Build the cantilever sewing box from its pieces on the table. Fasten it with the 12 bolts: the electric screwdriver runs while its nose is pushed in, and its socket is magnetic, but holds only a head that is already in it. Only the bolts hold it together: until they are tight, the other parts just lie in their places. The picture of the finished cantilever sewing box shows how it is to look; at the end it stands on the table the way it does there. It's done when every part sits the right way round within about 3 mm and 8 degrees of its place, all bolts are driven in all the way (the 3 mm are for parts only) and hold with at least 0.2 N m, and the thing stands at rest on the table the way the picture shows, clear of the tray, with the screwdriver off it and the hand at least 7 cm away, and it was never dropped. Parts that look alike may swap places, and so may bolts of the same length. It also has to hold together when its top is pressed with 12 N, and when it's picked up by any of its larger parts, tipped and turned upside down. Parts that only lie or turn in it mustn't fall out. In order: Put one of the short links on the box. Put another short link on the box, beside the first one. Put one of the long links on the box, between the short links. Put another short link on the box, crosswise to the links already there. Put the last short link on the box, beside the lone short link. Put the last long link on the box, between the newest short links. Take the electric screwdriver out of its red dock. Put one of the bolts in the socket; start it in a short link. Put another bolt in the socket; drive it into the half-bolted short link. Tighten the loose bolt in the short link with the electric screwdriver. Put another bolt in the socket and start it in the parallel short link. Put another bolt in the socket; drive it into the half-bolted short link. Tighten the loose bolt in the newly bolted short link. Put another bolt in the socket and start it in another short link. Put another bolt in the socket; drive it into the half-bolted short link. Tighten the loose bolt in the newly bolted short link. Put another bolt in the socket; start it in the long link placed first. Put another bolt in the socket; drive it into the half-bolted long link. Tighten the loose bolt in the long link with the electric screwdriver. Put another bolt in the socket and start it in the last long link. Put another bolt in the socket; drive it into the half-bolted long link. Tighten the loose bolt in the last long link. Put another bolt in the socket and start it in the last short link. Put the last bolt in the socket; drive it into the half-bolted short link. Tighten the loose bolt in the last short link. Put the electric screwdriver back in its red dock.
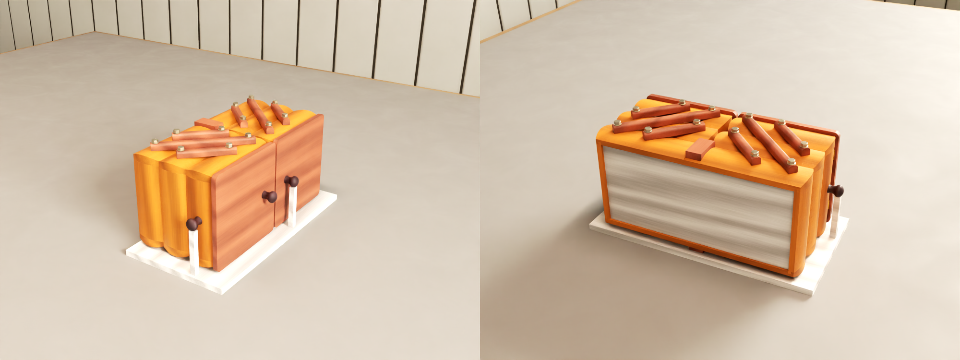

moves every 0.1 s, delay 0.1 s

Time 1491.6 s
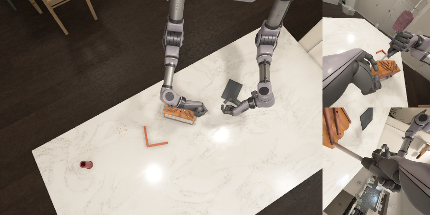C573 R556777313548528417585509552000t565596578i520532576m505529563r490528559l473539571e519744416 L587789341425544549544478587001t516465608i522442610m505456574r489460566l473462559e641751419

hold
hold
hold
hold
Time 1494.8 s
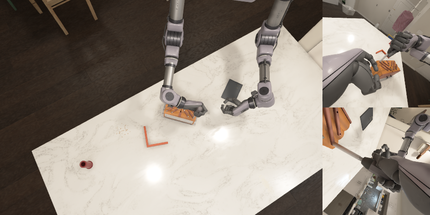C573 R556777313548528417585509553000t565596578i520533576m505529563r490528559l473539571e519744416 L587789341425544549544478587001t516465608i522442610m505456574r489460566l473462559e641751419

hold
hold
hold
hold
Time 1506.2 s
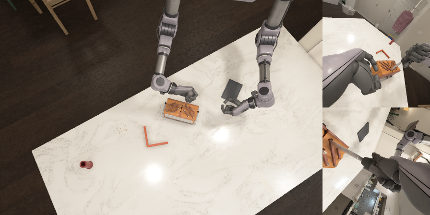C573 R546775333552527419582509556000t565596578i520532576m505529563r490528559l473539571e512750434 L587789341425544549544478587001t516465608i522442610m505456574r489460566l473462559e641751419

hold
R501504501
R500503501
hold
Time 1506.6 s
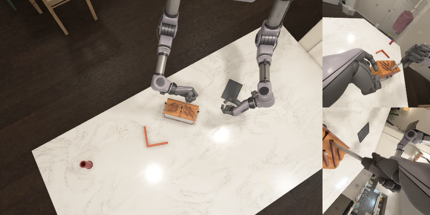C573 R546776333552528419582509556000t565596578i520533576m505529563r490528559l473539571e512750434 L587789341425544549544478587001t516465608i522442610m505456574r489460566l473462559e641751419

R500503501
hold
hold
R500503501
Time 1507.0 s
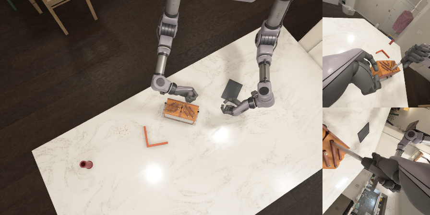C573 R546776333552528419582509556000t565596578i520533576m505529563r490528559l473539571e512750434 L587789341425544549544478587001t516465608i522442610m505456574r489460566l473462559e641751419

R500504501
hold
hold
R500503500
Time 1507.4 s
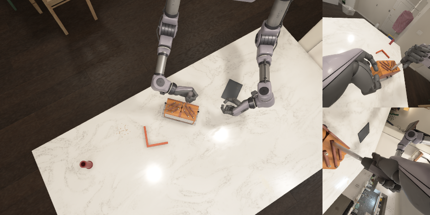C573 R546776333552528419582509556000t565596578i520533576m505529563r490528559l473539571e512750434 L587789341425544549544478587001t516465608i522442610m505456574r489460566l473462559e641751419

R500503501
hold
R500504501
R500504501
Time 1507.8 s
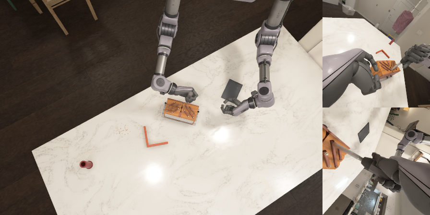C573 R546776333552528419582509556000t565596578i520533576m505529563r490528559l473539571e512750434 L587789341425544549544478587001t516465608i522442610m505456574r489460566l473462559e641751419

hold
hold
hold
hold
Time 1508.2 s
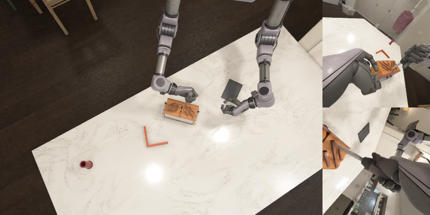C573 R546777333552528419582509556000t565596578i520533576m505529563r490528559l473539571e512750434 L587789341425544549544478587001t516465608i522442610m505456574r489460566l473462559e641751419

hold
hold
R500504501
hold
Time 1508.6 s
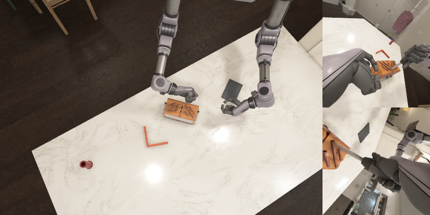C573 R546777333552528419582509556000t565596578i520533576m505529563r490528559l473539571e512750434 L587789341425544549544478587001t516465608i522442610m505456574r489460566l473462559e641751419

hold
hold
hold
hold
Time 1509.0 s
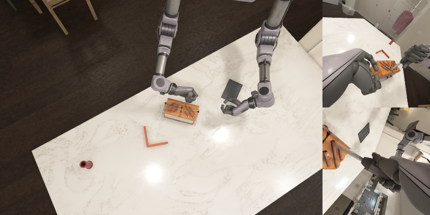C573 R546777333552528419582509556000t565596578i520533576m505529563r490528559l473539571e512750434 L587789341425544549544478587001t516465608i522442610m505456574r489460566l473462559e641751419

hold
hold
hold
hold
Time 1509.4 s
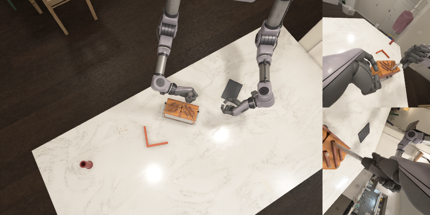C573 R546777333552528419582509556000t565596578i520533576m505529563r490528559l473539571e512750434 L587789341425544549544478587001t516465608i522442610m505456574r489460566l473462559e641751419

hold
hold
hold
hold
